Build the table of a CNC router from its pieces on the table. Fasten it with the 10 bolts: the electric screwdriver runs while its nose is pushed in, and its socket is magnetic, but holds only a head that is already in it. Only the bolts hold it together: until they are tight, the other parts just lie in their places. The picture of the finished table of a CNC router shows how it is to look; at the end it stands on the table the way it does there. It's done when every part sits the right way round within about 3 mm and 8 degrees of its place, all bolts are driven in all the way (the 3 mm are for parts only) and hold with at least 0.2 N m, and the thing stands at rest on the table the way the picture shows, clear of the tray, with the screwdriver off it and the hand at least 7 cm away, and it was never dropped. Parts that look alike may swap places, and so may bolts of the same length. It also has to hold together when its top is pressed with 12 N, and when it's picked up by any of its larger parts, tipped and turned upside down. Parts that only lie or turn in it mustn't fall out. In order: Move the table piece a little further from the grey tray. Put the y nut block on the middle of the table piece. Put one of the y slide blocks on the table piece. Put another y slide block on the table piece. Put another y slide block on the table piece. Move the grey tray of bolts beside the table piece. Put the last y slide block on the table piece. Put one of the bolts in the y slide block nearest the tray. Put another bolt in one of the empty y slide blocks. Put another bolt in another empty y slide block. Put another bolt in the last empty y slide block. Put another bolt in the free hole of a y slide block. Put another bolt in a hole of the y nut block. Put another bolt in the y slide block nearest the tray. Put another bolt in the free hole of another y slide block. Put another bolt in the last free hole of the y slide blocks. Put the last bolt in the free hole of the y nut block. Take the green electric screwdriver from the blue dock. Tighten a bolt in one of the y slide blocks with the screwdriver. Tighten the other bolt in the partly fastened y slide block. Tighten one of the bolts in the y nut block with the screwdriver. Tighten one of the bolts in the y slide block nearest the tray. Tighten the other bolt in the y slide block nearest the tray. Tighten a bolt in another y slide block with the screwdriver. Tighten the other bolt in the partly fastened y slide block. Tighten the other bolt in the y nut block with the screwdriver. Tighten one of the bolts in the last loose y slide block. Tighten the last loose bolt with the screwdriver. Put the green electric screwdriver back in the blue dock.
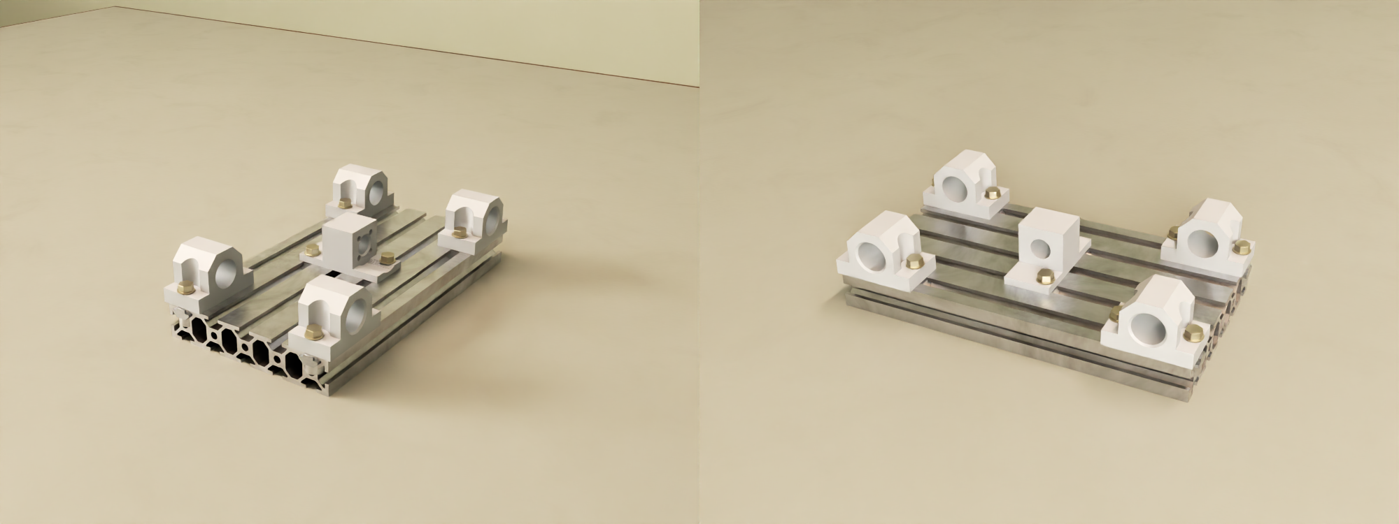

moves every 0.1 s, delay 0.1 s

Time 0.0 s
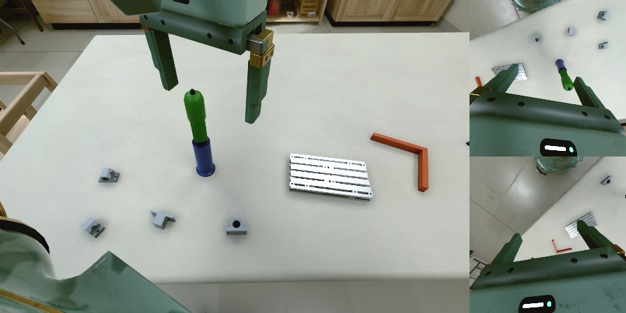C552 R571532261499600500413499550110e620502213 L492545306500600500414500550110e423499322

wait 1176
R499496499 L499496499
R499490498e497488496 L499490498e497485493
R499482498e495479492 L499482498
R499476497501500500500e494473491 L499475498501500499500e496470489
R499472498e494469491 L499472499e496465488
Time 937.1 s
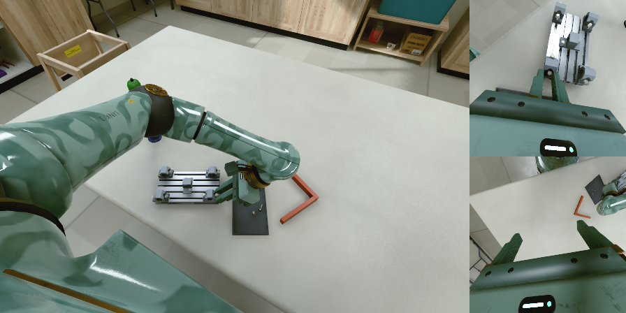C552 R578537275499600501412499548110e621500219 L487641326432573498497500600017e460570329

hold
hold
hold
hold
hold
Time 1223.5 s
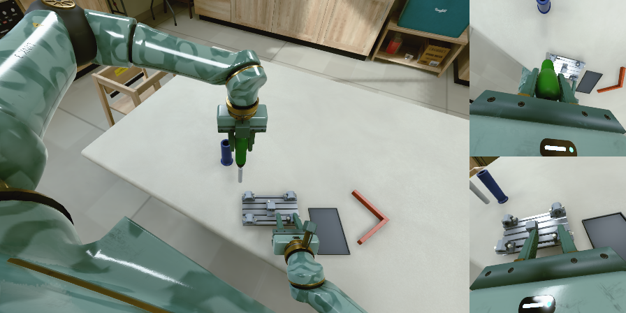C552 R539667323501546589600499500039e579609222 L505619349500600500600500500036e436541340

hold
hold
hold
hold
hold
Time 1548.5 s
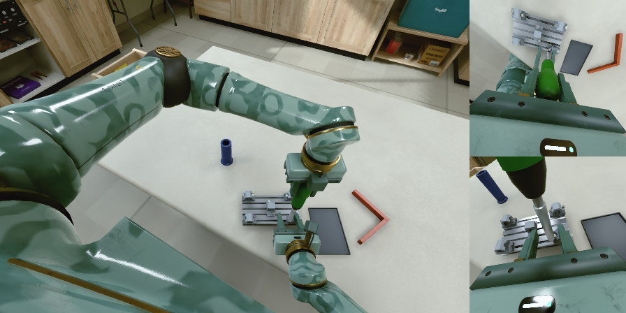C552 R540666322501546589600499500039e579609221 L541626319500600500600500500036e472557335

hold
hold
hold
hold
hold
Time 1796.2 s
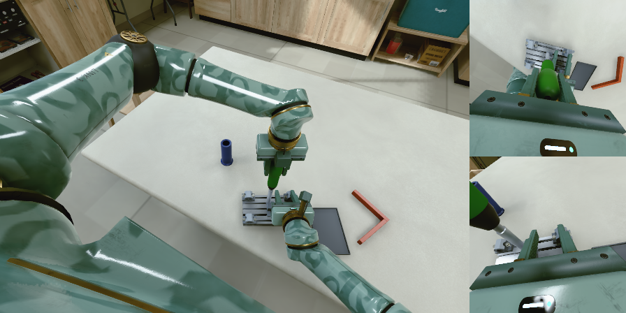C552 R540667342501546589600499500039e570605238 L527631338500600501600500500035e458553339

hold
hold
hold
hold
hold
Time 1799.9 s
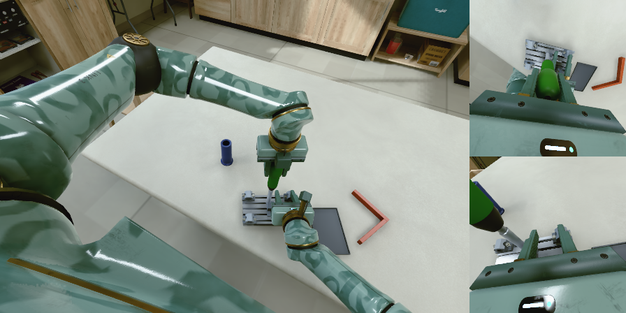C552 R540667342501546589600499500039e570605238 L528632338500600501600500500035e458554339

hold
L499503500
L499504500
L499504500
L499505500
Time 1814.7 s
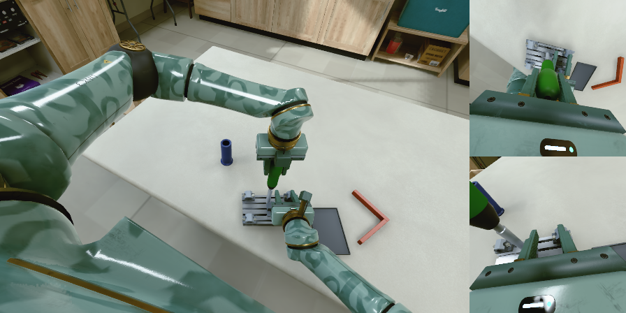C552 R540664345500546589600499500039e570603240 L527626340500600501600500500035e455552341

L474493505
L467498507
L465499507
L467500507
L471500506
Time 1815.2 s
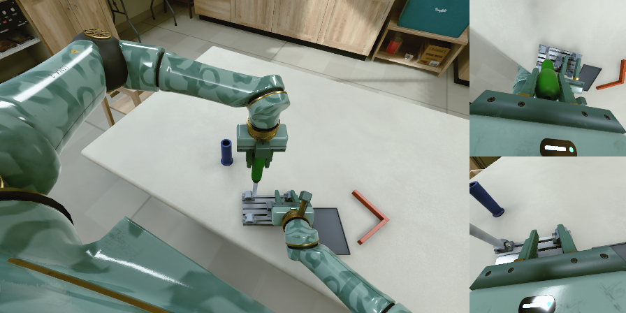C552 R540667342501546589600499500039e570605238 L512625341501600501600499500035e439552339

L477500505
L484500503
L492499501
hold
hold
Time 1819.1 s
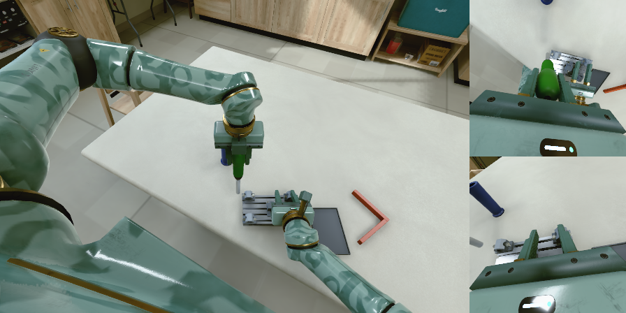C552 R540667342501546589600499500039e570605238 L503626343500600501600500500035e433551338

hold
hold
hold
hold
hold
R500500499
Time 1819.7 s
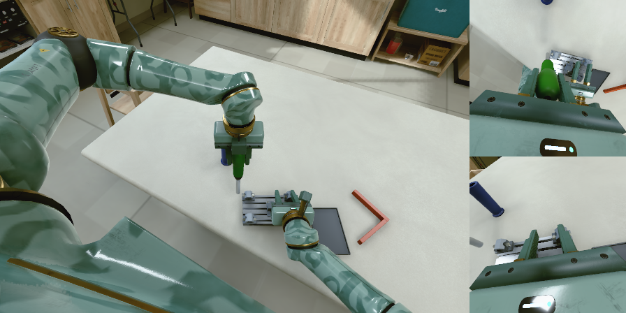C552 R540667342501546589600499500039e570605238 L503626343500600501600500500035e433551338

R498494499
R494489499
R482491500
R470496500
R462498499
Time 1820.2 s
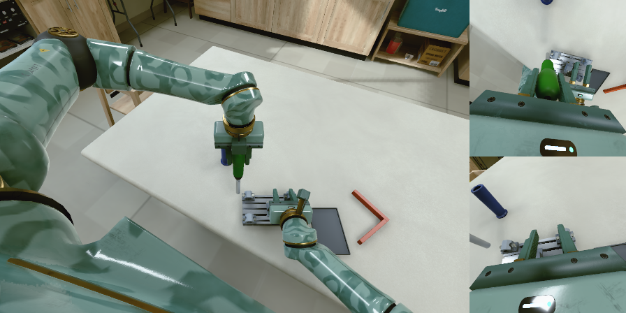C552 R534662344500547588600500500039e567604241 L502623345500600501600500500035e432549340

R461498499
R469502499
R477505500
R488507500
R496507500
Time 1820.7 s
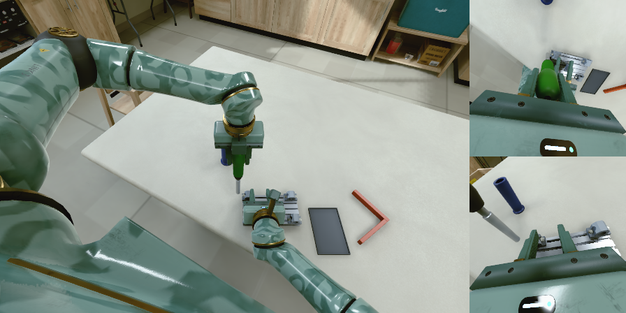C552 R519665342501547589600499499039e556606240 L503626343500600501600500500035e433551338

R499504500
hold
hold
hold
hold
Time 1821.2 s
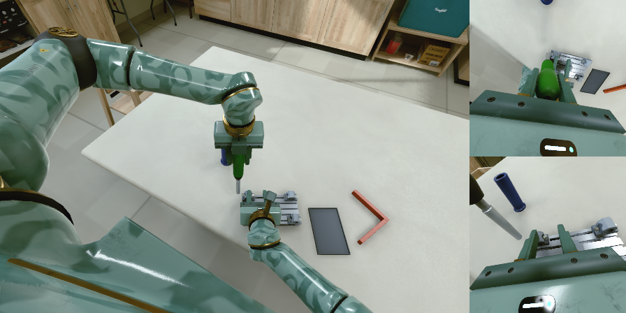C552 R518667342501547589600500500039e554606241 L503626343500600501600500500035e432551338

hold
hold
hold
hold
hold
R500501500
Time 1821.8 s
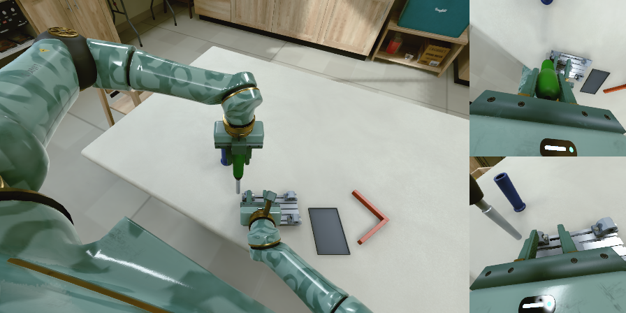C552 R518667342501547589600500500039e554606241 L503626343500600501600500500035e432551338

hold
hold
hold
hold
hold
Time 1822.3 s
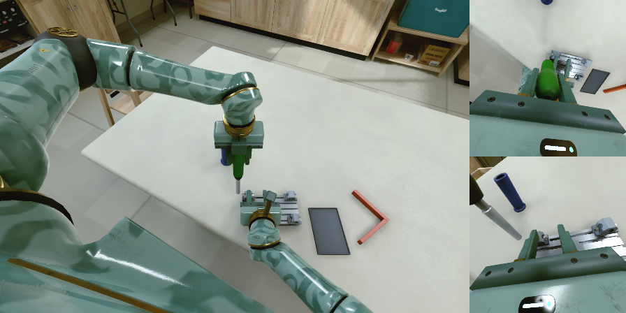C552 R518667342500546589600500500039e554606241 L503626343500600501600500500035e432551338

hold
hold
hold
hold
hold
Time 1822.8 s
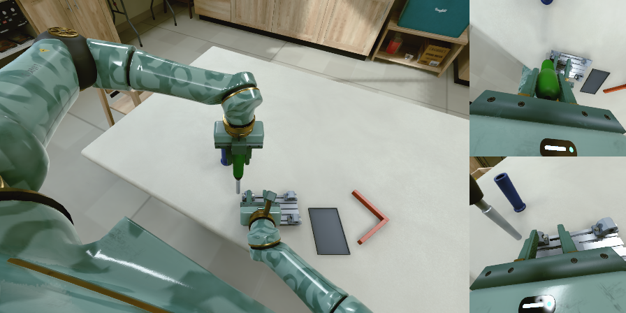C552 R518667342500546589600500500039e554606241 L503626343500600501600500500035e432551338

hold
hold
hold
hold
hold
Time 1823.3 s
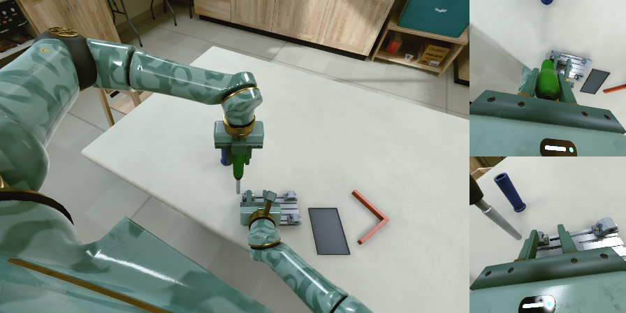C552 R518667342500546589600500500039e554606241 L503626343500600501600500500035e432551338

hold
hold
hold
hold
hold
hold
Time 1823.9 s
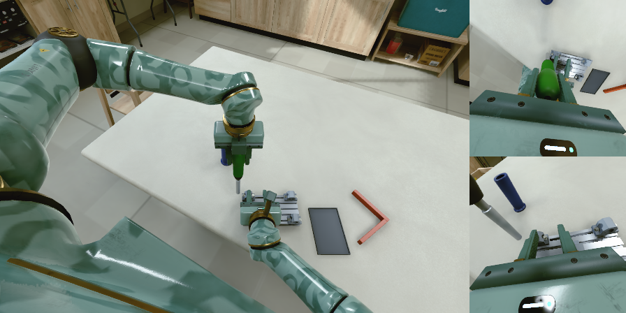C552 R518667342500546589600500500039e554606241 L503626343500600501600500500035e432551338

hold
hold
hold
hold
hold
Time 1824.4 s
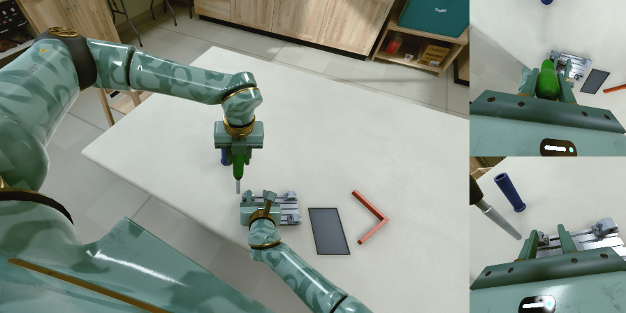C552 R518667342500546589600500500039e554606241 L503626343500600501600500500035e432551338

hold
hold
hold
hold
hold
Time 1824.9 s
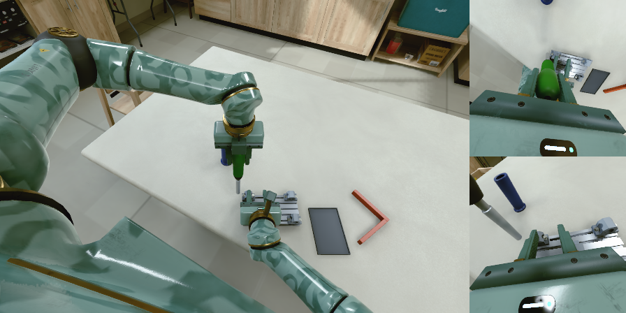C552 R518667342500546589600500500039e554606241 L503626343500600501600500500035e432551338

hold
hold
hold
hold
hold
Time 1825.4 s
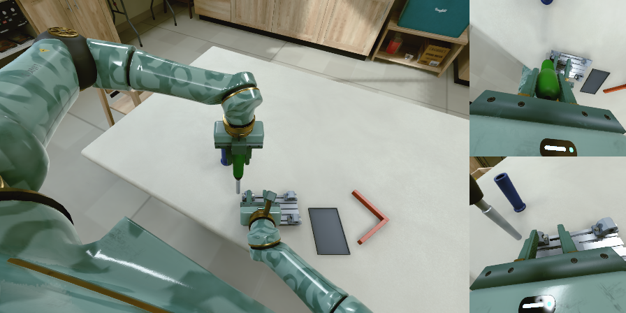C552 R518667342500546589600500500039e554606241 L503626343500600501600500500035e432551338

hold
hold
hold
hold
hold
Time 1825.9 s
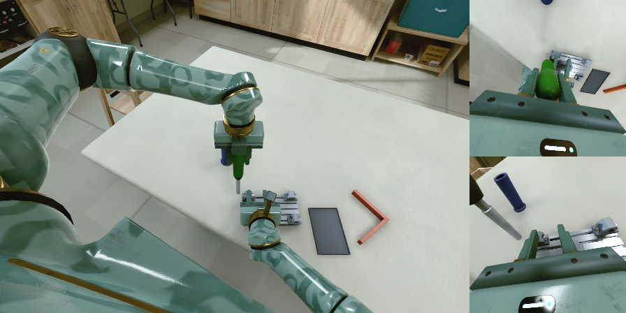C552 R518667342500546589600500500039e554606241 L503626343500600501600500500035e432551338

hold
hold
hold
hold
hold
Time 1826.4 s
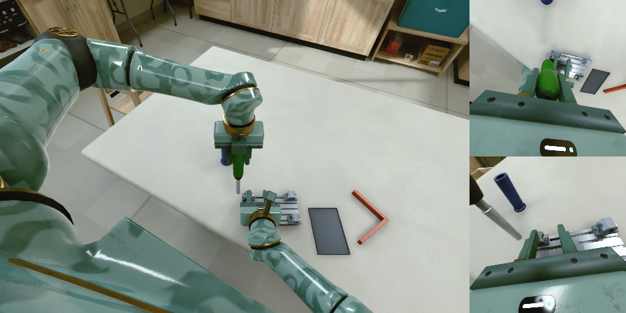C552 R518667342500546589600500500039e554606241 L503626343500600501600500500035e432551338

hold
hold
hold
hold
hold
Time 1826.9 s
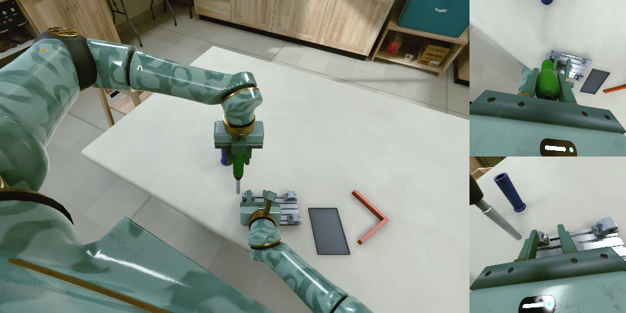C552 R518667342500546589600500500039e554606241 L503626343500600501600500500035e432551338

hold
hold
hold
hold
hold
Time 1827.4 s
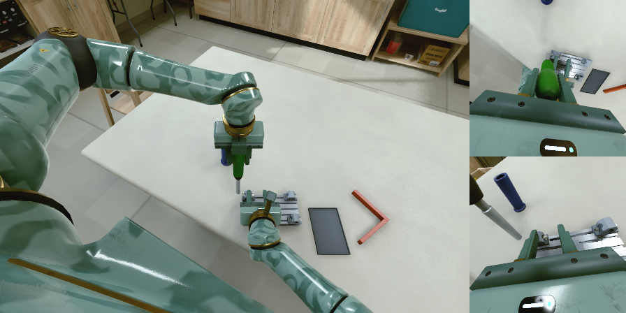C552 R518667342500546589600500500039e554606241 L503626343500600501600500500035e432551338

hold
hold
hold
hold
hold
hold
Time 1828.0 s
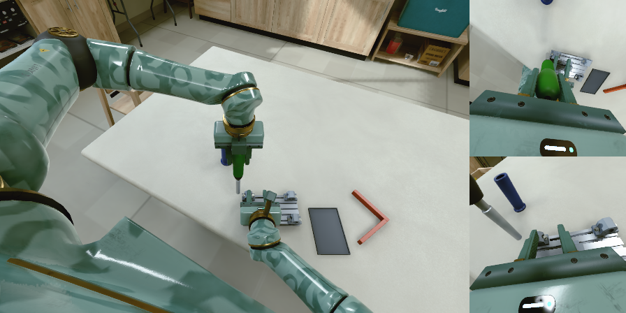C552 R518667342500546589600500500039e554606241 L503626343500600501600500500035e432551338

hold
hold
hold
hold
hold
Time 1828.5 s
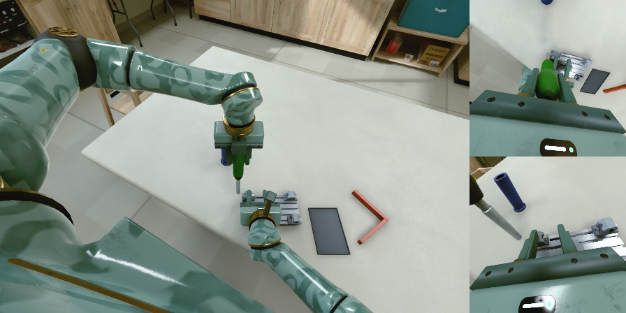C552 R518667342500546589600500500039e554606241 L503626343500600501600500500035e432551338

hold
hold
hold
hold
hold
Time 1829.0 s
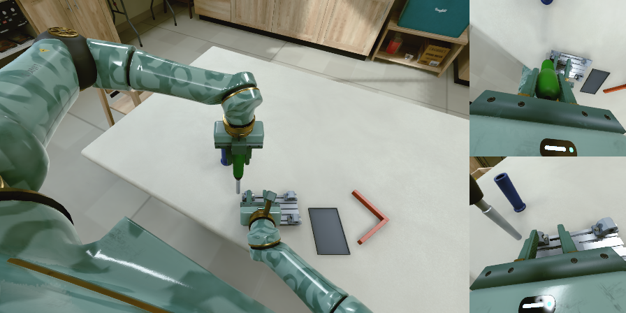C552 R518667342500546589600500500039e554606241 L503626343500600501600500500035e432551338

hold
hold
hold
hold
hold
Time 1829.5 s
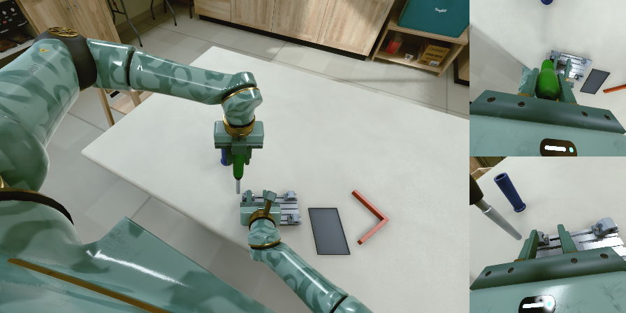C552 R518667342500546589600500500039e554606241 L503626343500600501600500500035e432551338

hold
hold
hold
hold
hold
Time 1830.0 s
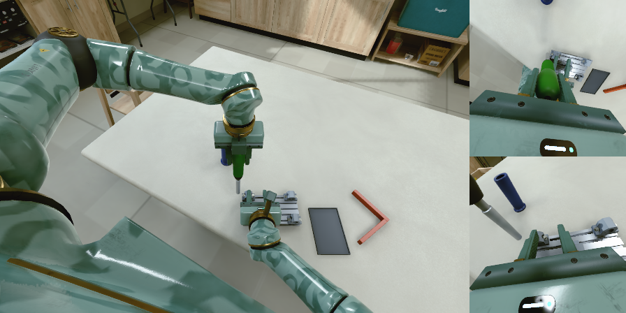C552 R518667342500546589600500500039e554606241 L503626343500600501600500500035e432551338

hold
hold
hold
hold
hold
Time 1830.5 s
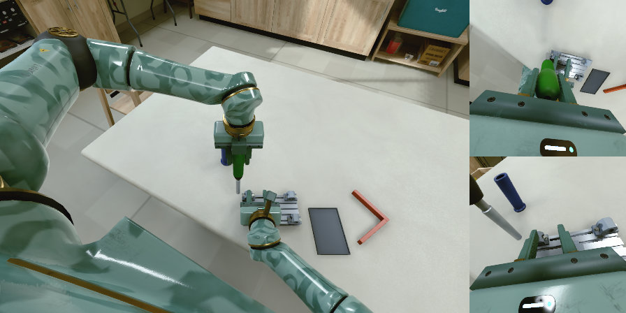C552 R518667342500546589600500500039e554606241 L503626343500600501600500500035e432551338

hold
hold
hold
hold
hold
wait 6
